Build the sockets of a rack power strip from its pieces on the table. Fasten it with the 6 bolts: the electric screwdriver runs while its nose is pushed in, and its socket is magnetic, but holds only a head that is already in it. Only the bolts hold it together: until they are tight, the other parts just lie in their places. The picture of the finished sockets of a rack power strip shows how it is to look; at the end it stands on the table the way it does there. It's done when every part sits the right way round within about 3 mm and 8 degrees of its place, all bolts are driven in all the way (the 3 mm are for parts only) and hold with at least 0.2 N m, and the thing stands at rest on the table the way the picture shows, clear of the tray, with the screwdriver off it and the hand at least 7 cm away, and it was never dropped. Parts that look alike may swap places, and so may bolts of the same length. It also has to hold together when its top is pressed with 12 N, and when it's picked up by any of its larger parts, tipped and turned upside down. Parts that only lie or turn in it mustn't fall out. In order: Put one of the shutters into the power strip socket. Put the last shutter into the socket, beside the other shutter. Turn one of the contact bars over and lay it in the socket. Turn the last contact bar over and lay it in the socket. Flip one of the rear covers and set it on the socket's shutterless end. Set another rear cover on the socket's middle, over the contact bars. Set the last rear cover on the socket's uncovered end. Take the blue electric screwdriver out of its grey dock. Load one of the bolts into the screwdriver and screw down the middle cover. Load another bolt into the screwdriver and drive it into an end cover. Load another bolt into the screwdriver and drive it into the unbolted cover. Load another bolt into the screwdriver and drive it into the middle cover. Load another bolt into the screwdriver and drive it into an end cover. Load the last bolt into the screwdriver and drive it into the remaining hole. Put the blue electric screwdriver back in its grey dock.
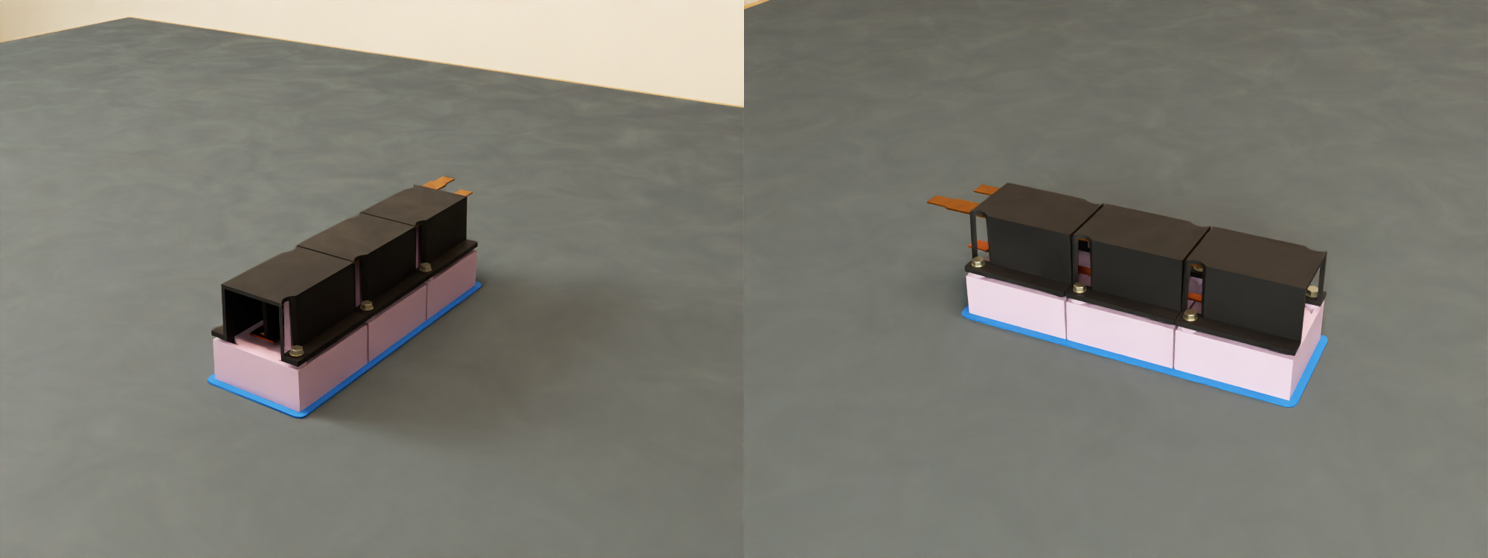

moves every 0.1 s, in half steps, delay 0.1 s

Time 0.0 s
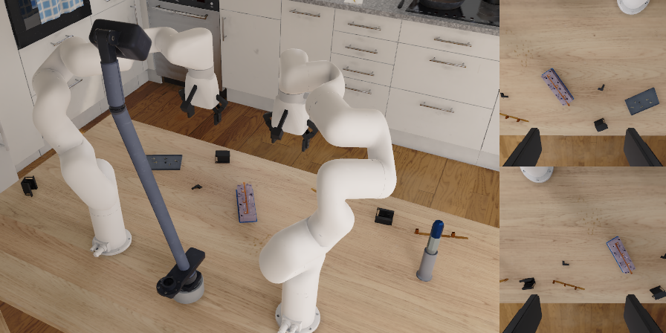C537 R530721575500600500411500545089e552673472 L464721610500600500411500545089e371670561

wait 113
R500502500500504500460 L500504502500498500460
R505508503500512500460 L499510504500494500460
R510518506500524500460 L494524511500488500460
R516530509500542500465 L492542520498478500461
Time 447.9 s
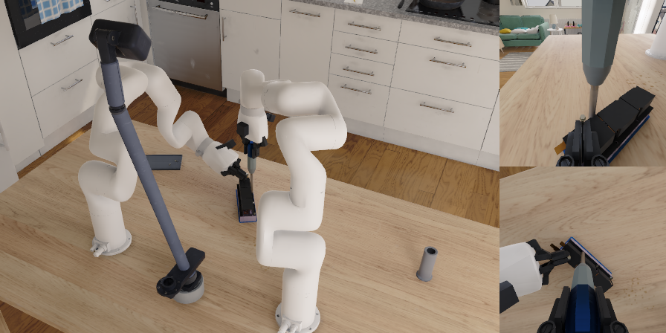C537 R502758619499600500575501434029e532674518 L494791628579537451447500415002e410684604

hold
hold
hold
R501512496
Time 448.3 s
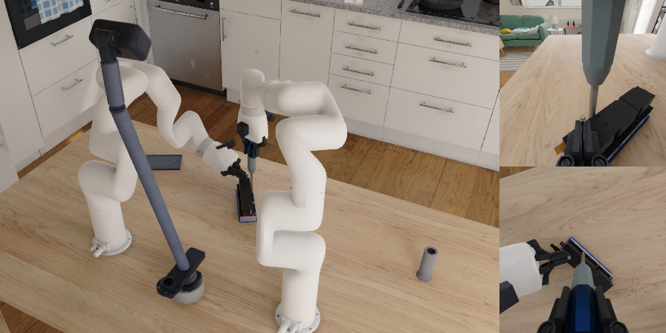C537 R502758619499600500575501434029e532674518 L494791628579537451447500415002e410684604

hold
hold
hold
hold
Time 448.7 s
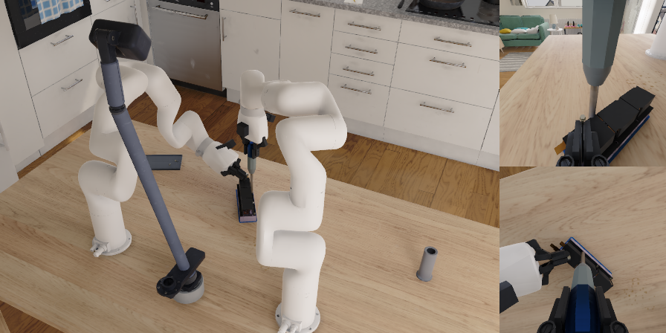C537 R502758619499600501575501434029e532674518 L494791628579537451447500415002e410684604

hold
R500512498
hold
hold
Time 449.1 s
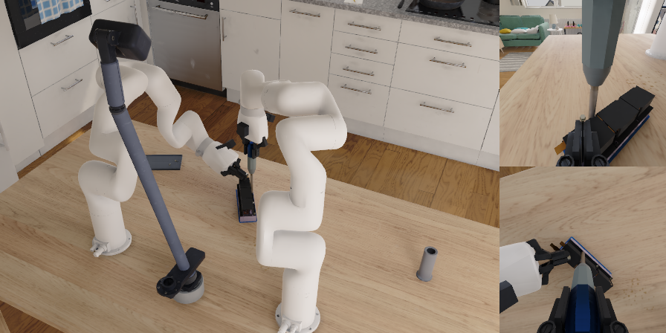C537 R501758619500600500575501434029e532675518 L494791628579537451447500415002e410684604

hold
hold
hold
hold
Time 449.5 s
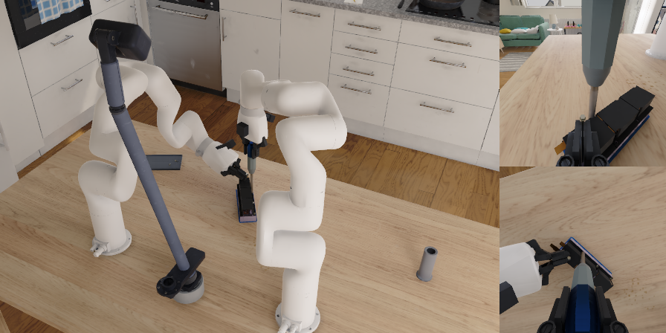C537 R501758619499600500575501434029e532675518 L494791628579537451447500415002e410684604

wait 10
R501510496
R501508496
R502504498
R502498498
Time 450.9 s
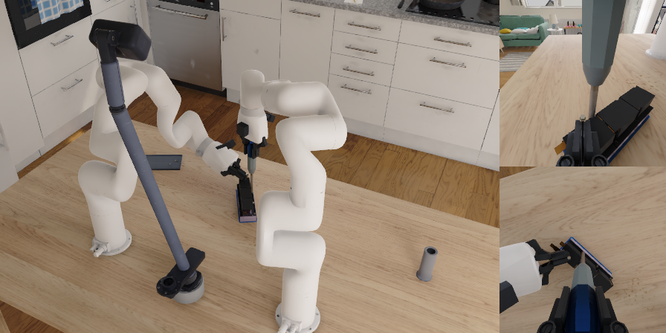C537 R502758619499600501575501434029e532674518 L494791628579537451447500415002e410684604

R500488500
R502476500
R503456503
R505438503
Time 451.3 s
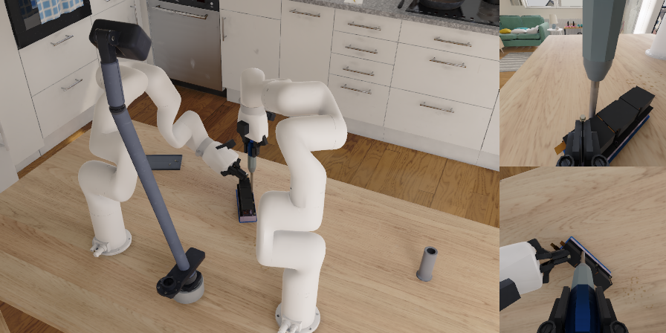C537 R502753619499600500575501434029e532674517 L494791628579537451447500415002e410684604

R504432501 L498502498
R502420502 L498494500
R492420502502502500500 L489488498
R473438500500506500500 L476486491
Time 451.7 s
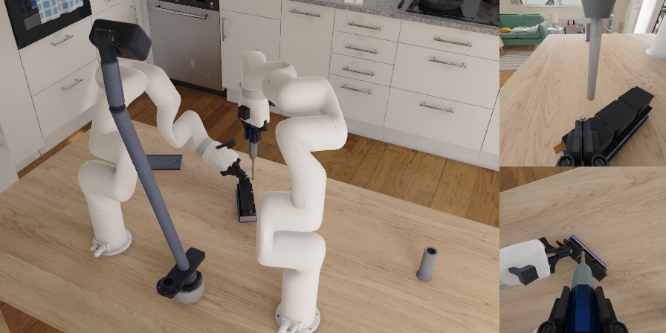C537 R502739619499600500574501433029e532674516 L494790628579538451447499415002e409683603

R452462498500508500500 L462492484
R440484499500510498500 L454498477
R434494498500512498500 L452498478
R436500498500514500500 L453500480
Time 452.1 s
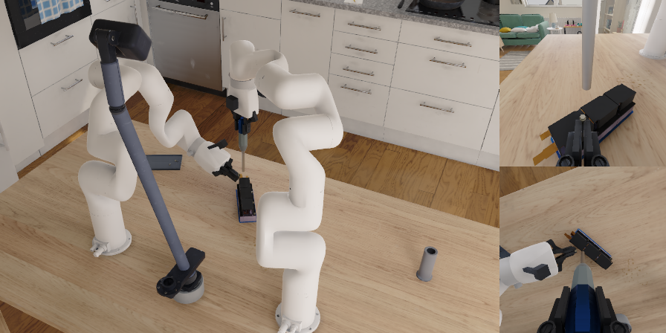C537 R490734618500600500569500428029e530675519 L485789624579538451448499415002e405680599

R442500498500514502500 L453502482
R447500499500510502500 L458502487
R457500499500508500500 L467500489
R471498500 L478500493
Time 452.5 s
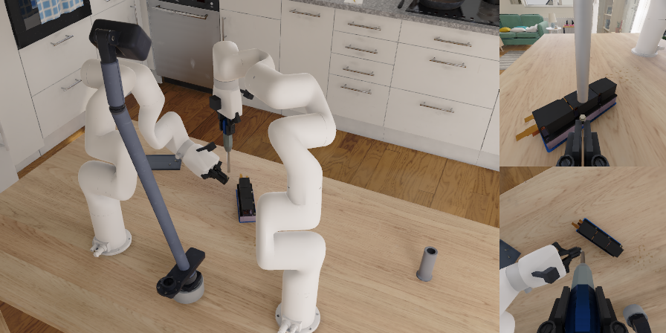C537 R479734618500600500563500422029e527677523 L476789620579538451448499415002e402678596

R485496499500504500500 L487500495
L496500499
hold
R500498500
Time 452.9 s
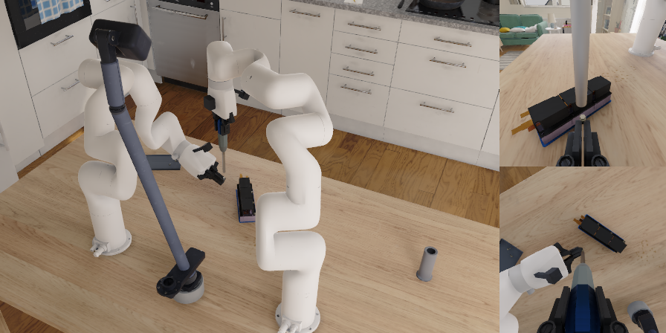C537 R477734618500600500562500421029e526677523 L474789620579538451447499415002e401677596

hold
L500500500
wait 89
L500494500
L502476502
L502464502
L500474502
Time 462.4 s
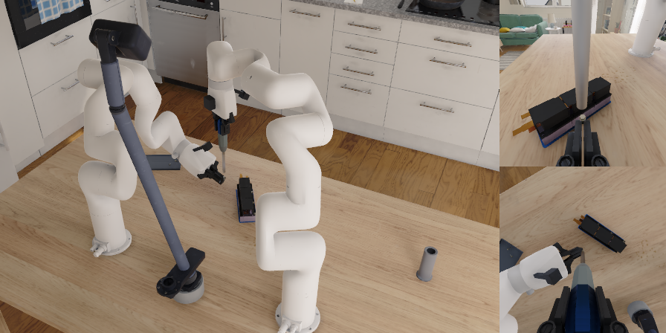C537 R477734618500600500562500421029e526677523 L475786620579538451448499415002e400676593

hold
hold
hold
hold
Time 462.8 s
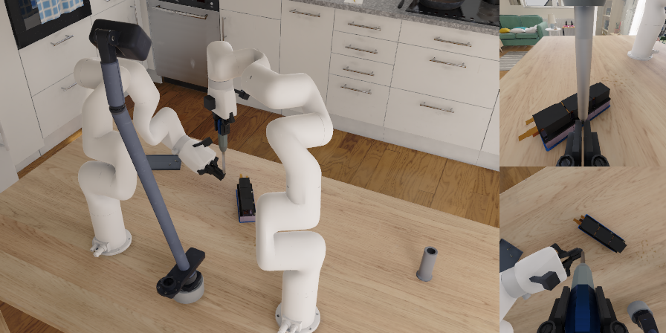C537 R477734618500600500562500421029e526677523 L475784620579538451447499415002e400675592

hold
hold
hold
hold
hold
hold
hold
hold
hold
hold
hold
hold
L500500498
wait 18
L500496500
L500494500
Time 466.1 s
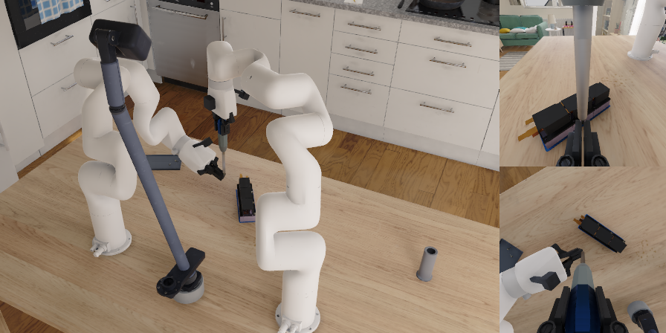C537 R477734618500600500562500421029e526677523 L475784620579538451447499415002e400675592

L500494500
R500500500500496500500
R500502500500482500500
R500502500500468500500
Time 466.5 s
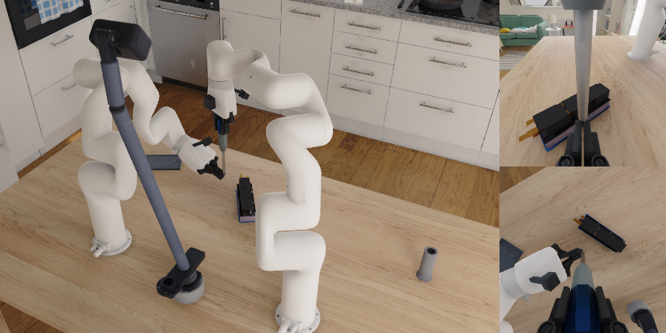C537 R477734618500600500563500423029e526677523 L475783620578538451447499415002e399675591

R500502500500462500500
R500498500500462500500
R500500498500462500500
R500500498500462500500
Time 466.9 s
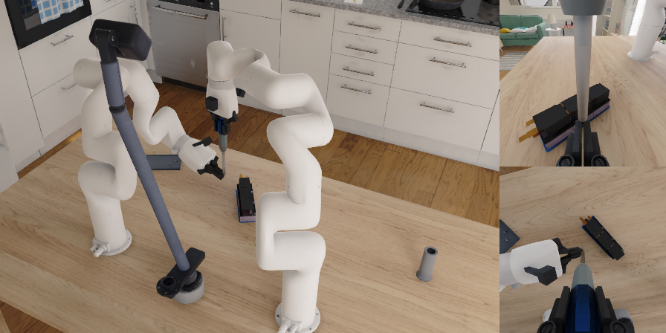C537 R477734618500600499582500443029e527678524 L475783620579538451447499415002e399675591

R500500500500462500500
R500500500500470500500
R500498500500492500500
R500498500500510500500 L500498500
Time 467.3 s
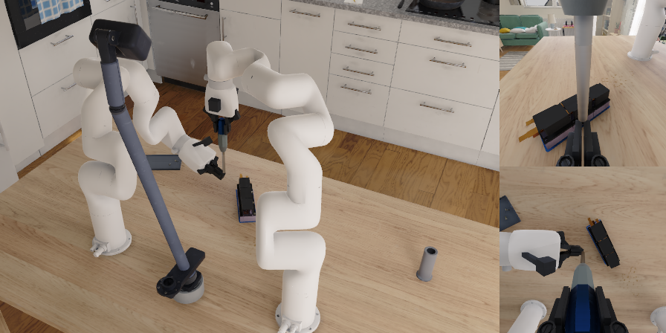C537 R478734618500600500593500463029e527678524 L475783620579538451447499415002e399675591

hold
R500500500500504500500
hold
L500498500
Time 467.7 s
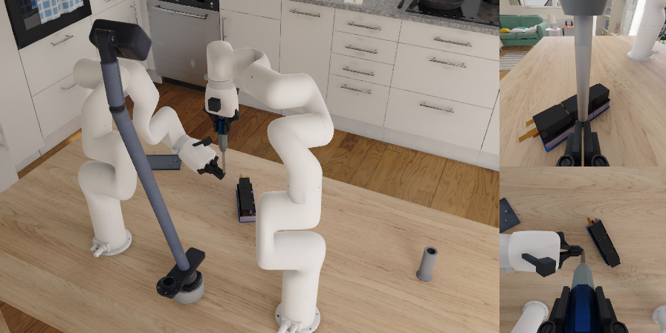C537 R477734618500600499591500458029e527678524 L475783620578538451447499415002e399675591

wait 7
L500500500500500500514
L500500500500500500503
L497498503
L489494506
R500494502 L477490515
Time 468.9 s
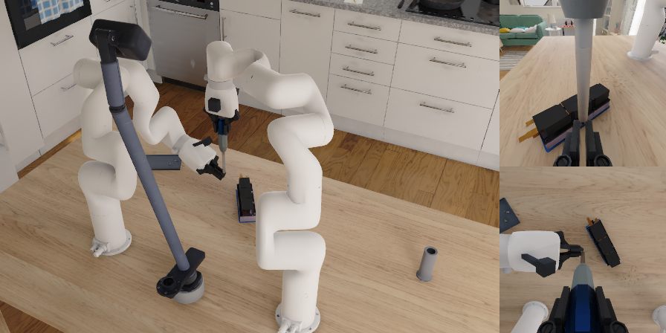C537 R477735618500600499591499458029e527678524 L474783620578538451447499415008e399675591

R500488502 L466486522
R500486502 L466484524
R500488500 L477488515
R500490500 L487492507
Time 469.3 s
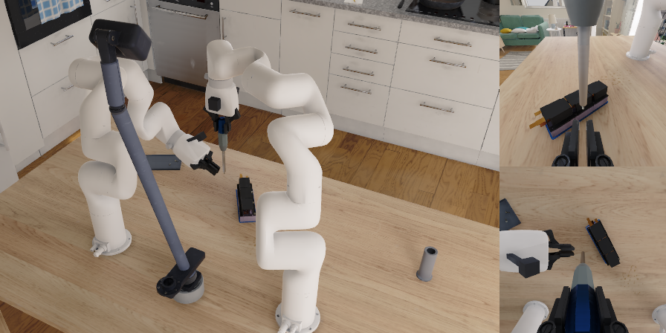C537 R478733618500600499591500458029e527678524 L468780624579538451447499415008e397674590

hold
hold
hold
hold
hold
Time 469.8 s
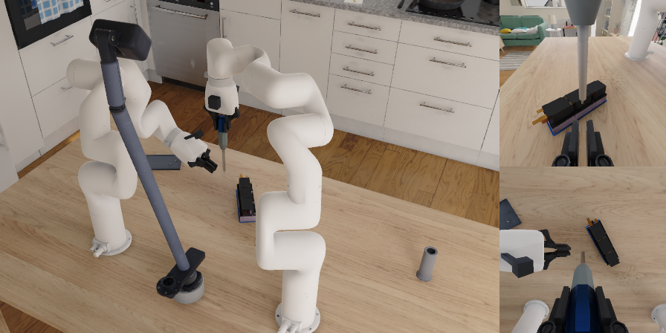C537 R478732618500600499591500458029e527678524 L467779625578538451447499415008e396674590

hold
hold
hold
hold
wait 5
